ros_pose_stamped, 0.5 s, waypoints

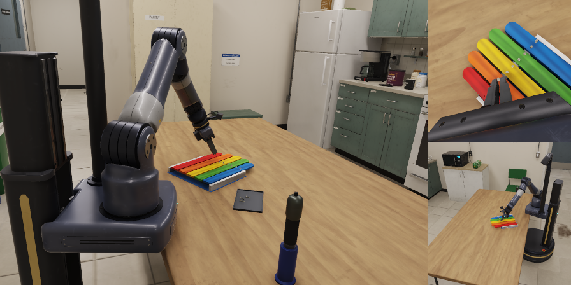R 301 526 74, 42 11 -90, 25 -97 0, 6. Base. Camera 234 -770 522, 5 95 -30, 100 -4 4
pose: {position: {x: 0.3011, y: 0.5259, z: 0.0743}, orientation: {x: -0.966, y: -0.124, z: -0.223, w: 0.028}}
gripper: {position: 0.0060}
base: {forward: 0.0000, left: 0.0000, turn_left: 0.000}

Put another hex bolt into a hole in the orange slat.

pose: {position: {x: 0.3004, y: 0.5267, z: 0.0572}, orientation: {x: -0.965, y: -0.124, z: -0.227, w: 0.027}}
gripper: {position: 0.0000}
base: {forward: 0.0001, left: 0.0000, turn_left: 0.000}
